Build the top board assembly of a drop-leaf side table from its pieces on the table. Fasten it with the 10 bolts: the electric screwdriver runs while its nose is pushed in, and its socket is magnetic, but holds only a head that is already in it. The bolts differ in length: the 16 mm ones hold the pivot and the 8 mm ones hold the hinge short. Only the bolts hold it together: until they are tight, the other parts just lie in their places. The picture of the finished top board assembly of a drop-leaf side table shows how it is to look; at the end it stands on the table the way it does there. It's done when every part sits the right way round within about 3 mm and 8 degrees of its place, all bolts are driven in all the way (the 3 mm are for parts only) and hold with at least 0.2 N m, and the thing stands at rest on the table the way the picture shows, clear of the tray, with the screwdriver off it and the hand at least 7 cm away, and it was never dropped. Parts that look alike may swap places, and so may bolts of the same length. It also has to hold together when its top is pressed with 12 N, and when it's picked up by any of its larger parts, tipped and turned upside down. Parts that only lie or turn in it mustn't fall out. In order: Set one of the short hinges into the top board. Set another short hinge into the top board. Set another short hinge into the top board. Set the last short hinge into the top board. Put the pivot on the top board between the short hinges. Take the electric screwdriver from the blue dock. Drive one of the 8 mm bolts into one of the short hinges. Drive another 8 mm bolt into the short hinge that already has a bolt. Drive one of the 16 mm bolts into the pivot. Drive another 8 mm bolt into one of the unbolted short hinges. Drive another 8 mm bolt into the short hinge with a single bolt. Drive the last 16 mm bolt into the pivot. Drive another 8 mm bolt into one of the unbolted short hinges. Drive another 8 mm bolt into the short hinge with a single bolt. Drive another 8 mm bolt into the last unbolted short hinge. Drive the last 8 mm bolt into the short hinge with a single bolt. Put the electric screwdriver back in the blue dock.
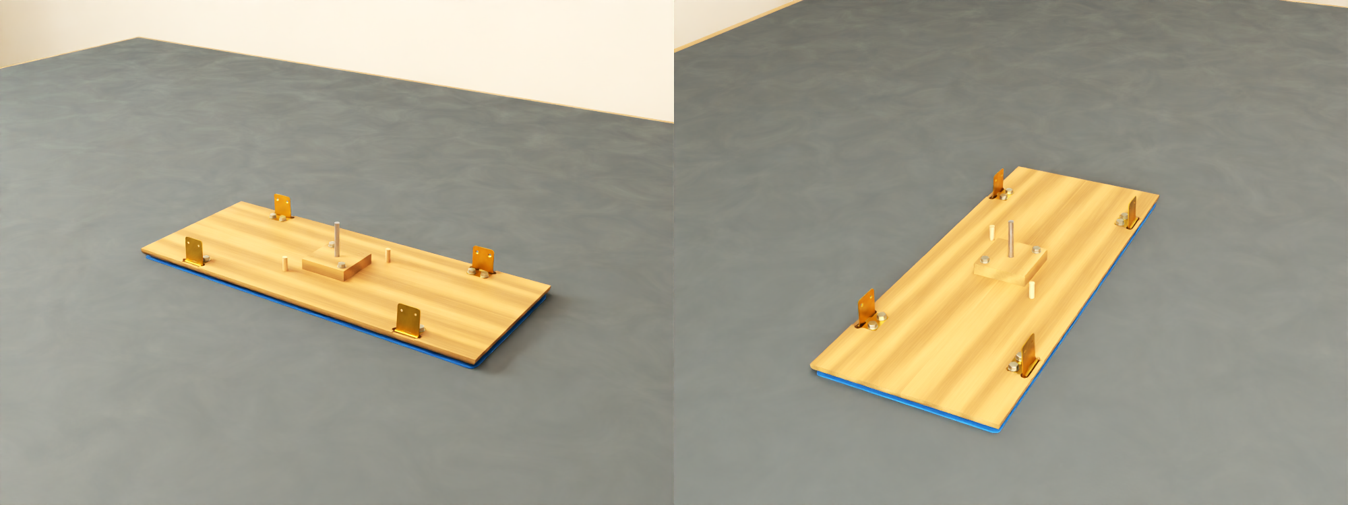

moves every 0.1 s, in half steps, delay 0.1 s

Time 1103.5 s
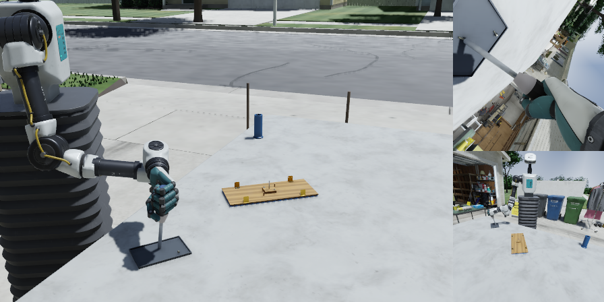C521 R449635496456518412589525461000t535564602i520538567m505535568r491532563l477534557e371613551

hold
R500498502i501509491
hold
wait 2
Rm501509493
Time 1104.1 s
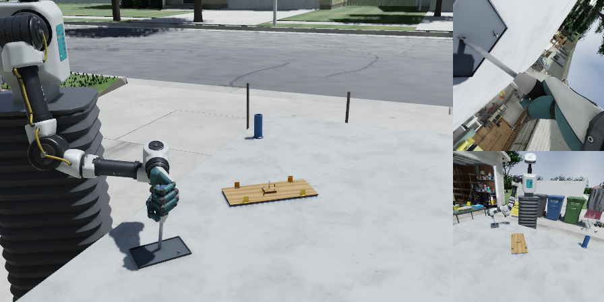C521 R450635496457518412589525461000t535564602i520538567m505535568r491532563l477534557e371613551

hold
hold
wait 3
Rm500509493
Ri502509491r500510487
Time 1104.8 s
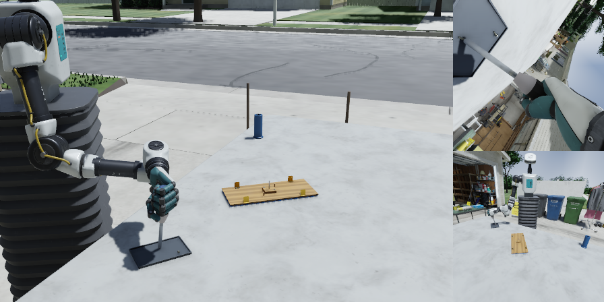C521 R449635496457518412589525461000t535564602i520538567m506535568r491532563l477534557e371613551

R500496504500498498500
R500496504500494498500m499509493
R498496502500488500500
R498496502500482500500
R498494502500478500500i501509491
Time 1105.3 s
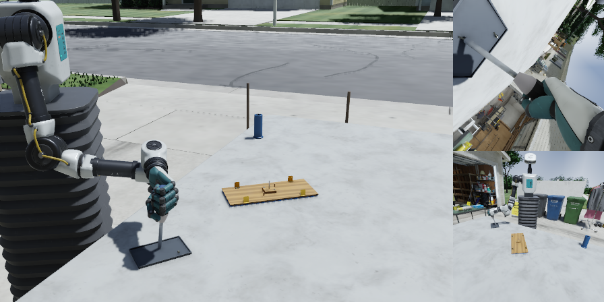C521 R450635496462519409591525467000t535564602i521538567m505535568r491532563l477534557e367613550

R498494502500472498500
R498496502500468498500i500509491
R498496504500468500500r499510487
R498496506500466500500
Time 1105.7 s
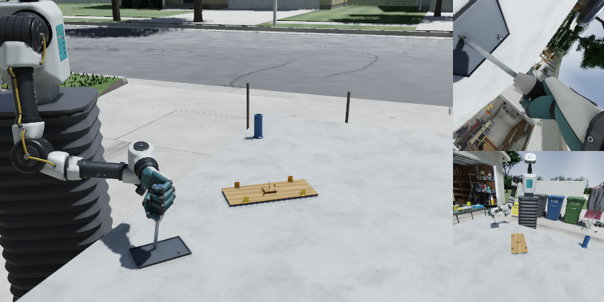C521 R450635496481519404596525486000t535564602i520538567m505535568r491532563l477534557e357613546

R500496508500466500500
R500498510500466500500
R500498510500466498500
R498496510500466498500
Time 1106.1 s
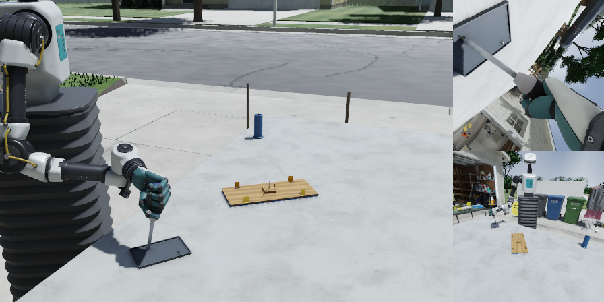C521 R451635497505518402597525509000t535564602i520538567m505535568r491532563l477534557e347610539

R498498510500466500500
R498498512500468500500m500509493
R498498512500472500500
R500496512500474500500l501509494
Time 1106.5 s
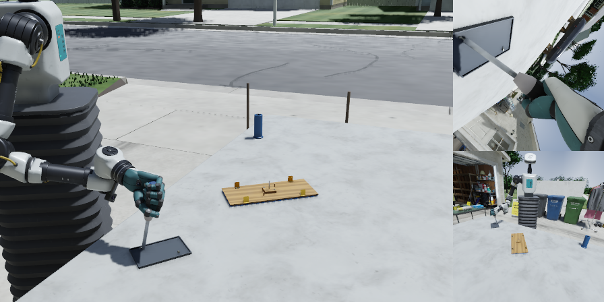C521 R451635499528518406592524532000t535564602i520538567m505535568r491532563l477534557e339604531

R500496510500478500500
R500498508500484500500
hold
R500498502500496500500
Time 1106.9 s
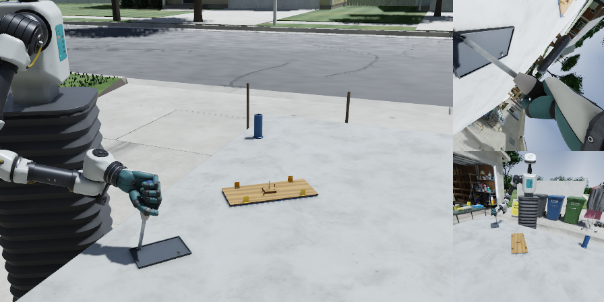C521 R451635501540518410587524544000t535564602i520538567m505535568r491532563l477534557e336600525

hold
Rm501510493
hold
Ri501509491
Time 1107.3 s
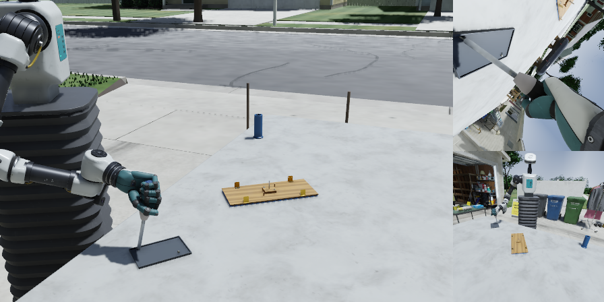C521 R451635501541518411586524545000t535564602i520538567m506535568r491532563l477534557e336600525

hold
hold
Rm500509493
Rr499510486l500509495
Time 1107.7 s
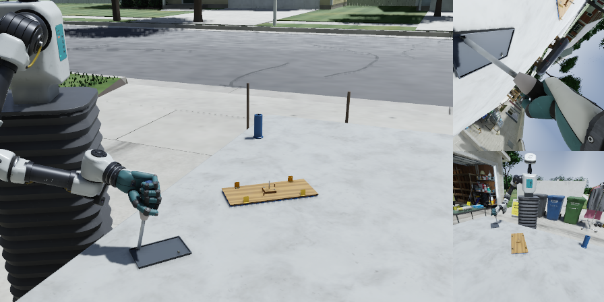C521 R451635501541518411586524545000t535564602i520538567m506535568r491532563l477534557e336600525

hold
Rm499509493
hold
Rl501509494
R502496502500500500500
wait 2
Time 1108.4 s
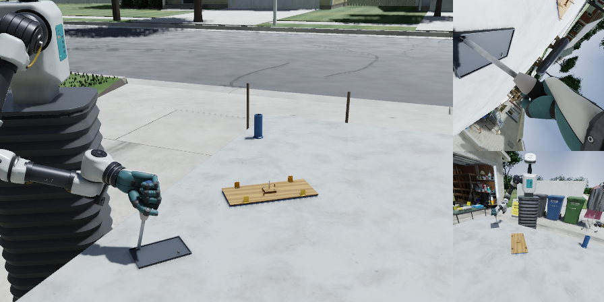C521 R451635501541519411586524545000t535564602i520538567m505535568r491532563l477534557e336600525

hold
hold
hold
hold
Rm500509493
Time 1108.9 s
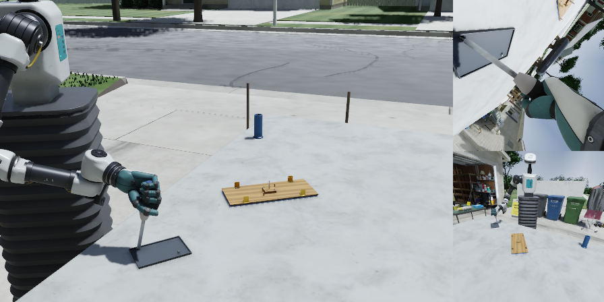C521 R451635501541518411586524545000t535564602i520538567m505535568r491532563l477534557e336600525

Rl501509493
hold
hold
hold
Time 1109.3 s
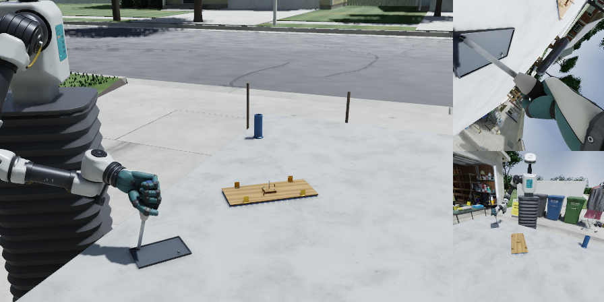C521 R451635501541518411586524545000t535564602i520538567m505535568r491532563l477534557e336600525

R500494504
R500492504
R502488502
R502486502m501510493
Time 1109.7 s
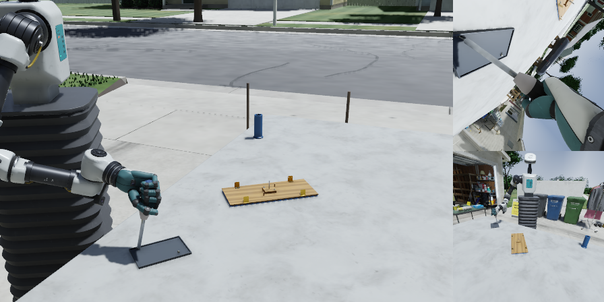C521 R451634501541518411586524545000t535564602i520538567m505535568r491532563l477534557e335600524

R508490500500502506500
R516496499502502512500
R528502499503502520500
R536510499503502528500l500509494
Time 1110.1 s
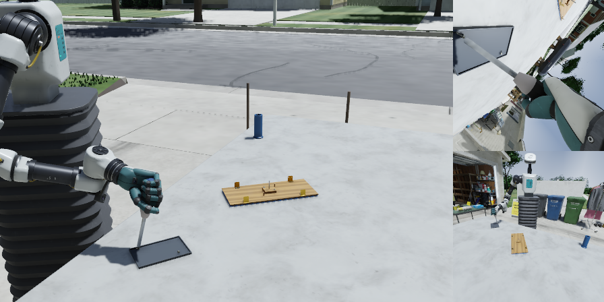C521 R453634500539520410585528544000t535564602i520538567m506535568r491532563l477534557e339602527

R542518500503502532500
R544522502505502534500m499509493
R542522500505502534500
R540524499505502534500r499510487
